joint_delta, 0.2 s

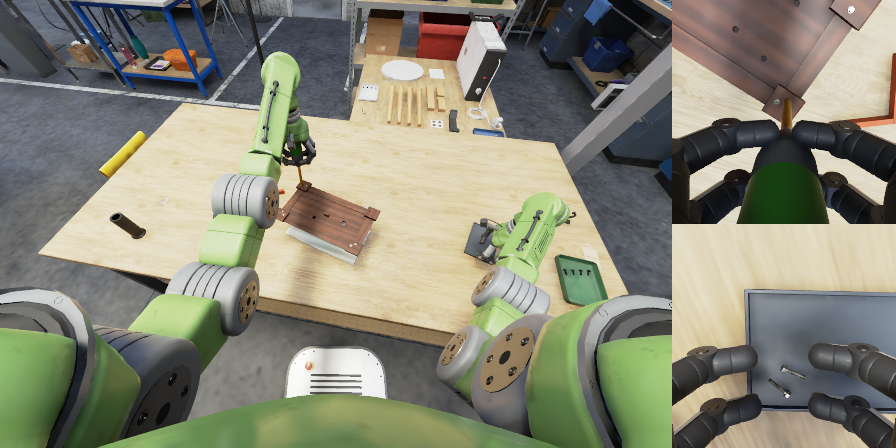R joints 41 12 50 29 42 -114 24, 474 -512 20, 4 8 -100, 89 -46 0, 30, tips 18 -23 130, 18 23 131, -18 23 131, -18 -23 131. L joints -7 47 39 26 58 -145 -20, 671 123 244, 1 -2 -100, -9 100 -2, 7, tips 19 12 129, 18 -11 130, -18 -8 129, -18 10 129. Torso joints 682. Base. Camera 105 -1 756, 54 1 -84, 1 -100 0

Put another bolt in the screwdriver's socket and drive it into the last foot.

R500500500500500500500499t500501500i500499500m500499500r500501500 L500499500500500501500493t500489493i499523478m498517488r499476478 B500500500
